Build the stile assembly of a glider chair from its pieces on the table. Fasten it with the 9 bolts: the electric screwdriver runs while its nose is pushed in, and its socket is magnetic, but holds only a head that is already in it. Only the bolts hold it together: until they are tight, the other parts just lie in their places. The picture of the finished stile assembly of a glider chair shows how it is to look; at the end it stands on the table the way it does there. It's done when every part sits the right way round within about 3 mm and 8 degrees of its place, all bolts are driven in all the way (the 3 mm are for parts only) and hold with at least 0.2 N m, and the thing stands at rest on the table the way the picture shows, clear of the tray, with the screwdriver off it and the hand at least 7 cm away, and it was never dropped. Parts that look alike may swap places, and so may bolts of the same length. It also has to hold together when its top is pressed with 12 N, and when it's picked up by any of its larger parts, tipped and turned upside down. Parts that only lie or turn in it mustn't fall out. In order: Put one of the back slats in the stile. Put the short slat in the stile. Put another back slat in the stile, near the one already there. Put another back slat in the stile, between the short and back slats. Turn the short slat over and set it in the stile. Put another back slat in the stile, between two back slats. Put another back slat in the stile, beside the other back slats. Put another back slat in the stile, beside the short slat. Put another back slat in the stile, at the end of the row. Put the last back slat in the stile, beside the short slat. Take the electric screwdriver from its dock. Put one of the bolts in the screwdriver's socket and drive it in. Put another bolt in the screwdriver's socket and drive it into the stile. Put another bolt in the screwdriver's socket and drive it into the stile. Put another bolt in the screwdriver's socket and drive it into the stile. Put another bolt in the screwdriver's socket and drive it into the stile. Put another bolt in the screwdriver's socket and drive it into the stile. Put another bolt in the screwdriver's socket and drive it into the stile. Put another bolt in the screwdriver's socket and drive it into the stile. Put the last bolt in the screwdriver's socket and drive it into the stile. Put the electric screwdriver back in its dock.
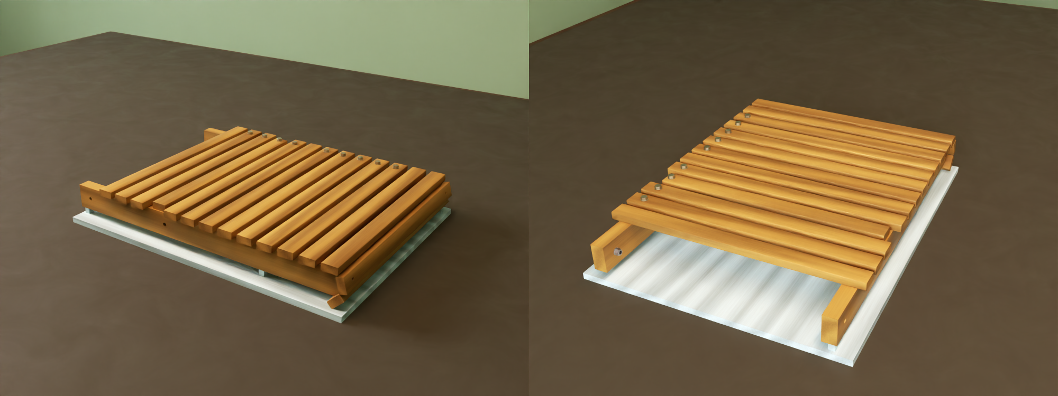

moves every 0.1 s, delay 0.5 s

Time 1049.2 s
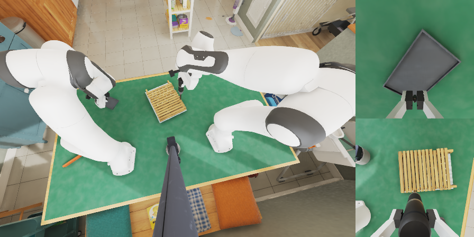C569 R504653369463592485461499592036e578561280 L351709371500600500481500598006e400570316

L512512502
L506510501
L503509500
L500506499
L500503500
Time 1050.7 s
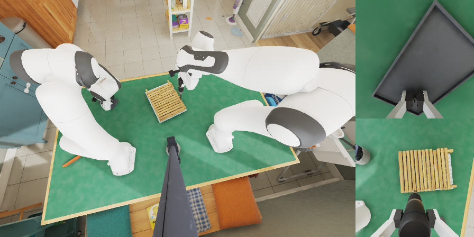C569 R504653369463592485461499592036e578561280 L360720372500600500481500598006e402577325

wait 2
L500496500500501500500
L500492500500502500504
L500489500500505500500
L501491500500509500500
L501491501500514500500
L501491501500517500500
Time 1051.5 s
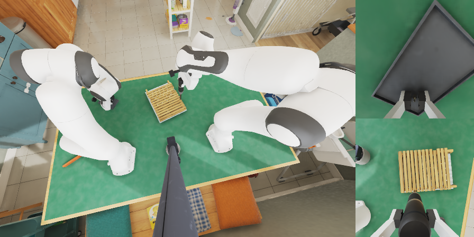C569 R504653369463592485461499592036e578561280 L360720372500600500481500598010e403576324

L501492500500518500500
L501492500500519500500
L501492500500519500500
L501492500500519500500
L501494500500519500500
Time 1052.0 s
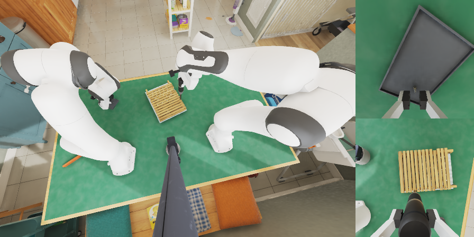C569 R504653369463592485461499592036e578561280 L361715372500600500498500600014e402573320

L501494500500519500500
L501494500500519500500
L501494500500519500500
L501494501500519500500
L501495501500519500500
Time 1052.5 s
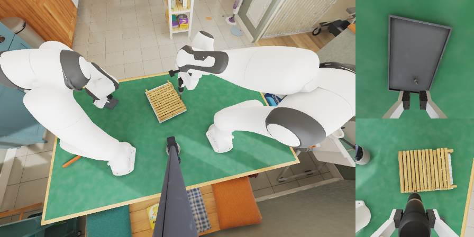C569 R504653369463592485461499592036e578561280 L361711372500600500533500594014e400570315

L501496500500519499500
L501496500500519499500
L501496500500519500500
L501497500500519500500
L502497500500519500500
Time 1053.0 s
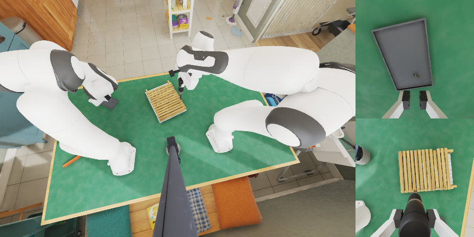C569 R504653369463592485461499592036e578561280 L362708372500600500565500576014e398567312

L501497500500519500500
L500498500500519500500
L501499500500519500500
L501499500500519500500
L501499501500519500500
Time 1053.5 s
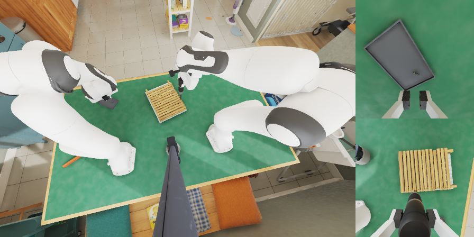C569 R504653369463592485461499592036e578561280 L363706372500600500588500548014e396566309

L501500500500518500500
L501501500500518500500
L501501500500519500500
L501501500500519500500
L501502500500519500500
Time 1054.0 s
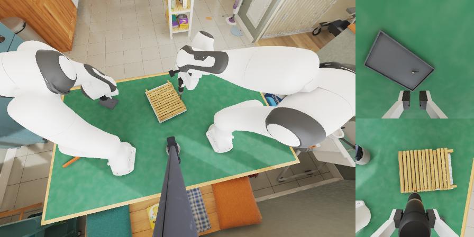C569 R504653369463592485461499592036e578561280 L363705372500600500599500513014e395566308

L502503500500519500500
L502503500500519500500
L501503500500519500500
L500504500500519499500e500502504
L501504501500519499500
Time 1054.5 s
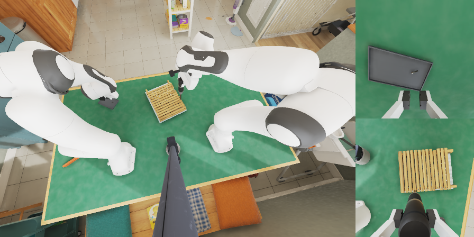C569 R504653369463592485461499592036e578561280 L364706372500600499597500478014e393566308

L501504501500519500500
L501505500500519501500
L501506500500519500500
L501506500500519500500
L500506500501518500500
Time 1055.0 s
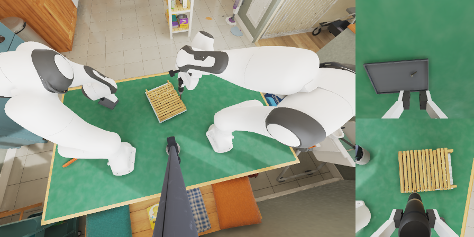C569 R504653369463592485461499592036e578561280 L364707372500600499583499444014e393567310

L501507500501519500500
L501507500500519500500
L501507500500518500500
L501506500500516500500
L501506500500513500500
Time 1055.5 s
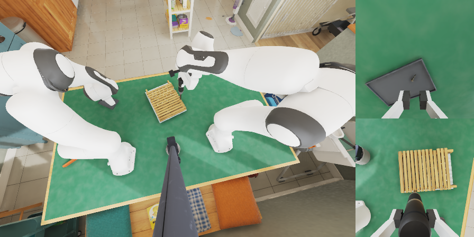C569 R504653369463592485461499592036e578561280 L365710372500600499557500418014e391568312

L501504501500510500500
L500503500500507499500
L500501500
hold
hold
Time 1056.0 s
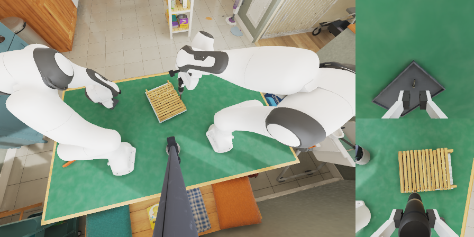C569 R504653369463592485461499592036e578561280 L365714372499600500527500404014e388570314

hold
hold
hold
hold
hold
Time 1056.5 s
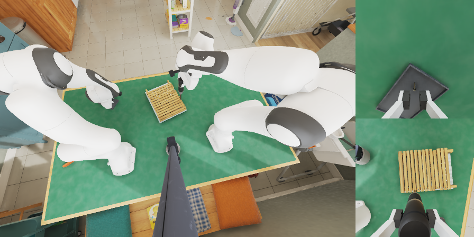C569 R504653369463592485461499592036e578561280 L365715372500600500519500402014e387570315

hold
hold
hold
hold
hold
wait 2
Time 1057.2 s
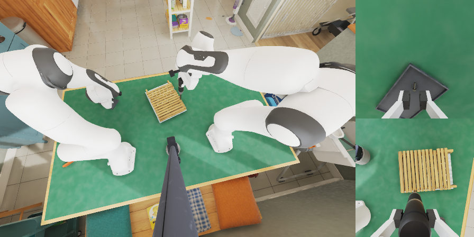C569 R504653369463592485461499592036e578561280 L365715372500600500519500402014e387570315

hold
hold
hold
hold
hold
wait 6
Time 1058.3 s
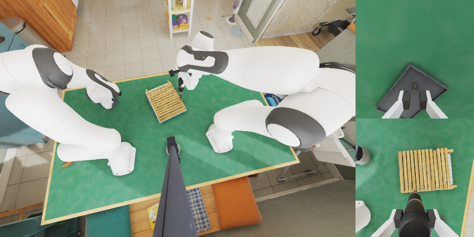C569 R504653369463592485461499592036e578561280 L365715372500600500519500402014e387570315

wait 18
L500500500500500500497
L500504500500501500509
L500509500500502500500
L500511500500501500497
L499509500500501501497
L499507500
L500505500500500500497
hold
L500502500
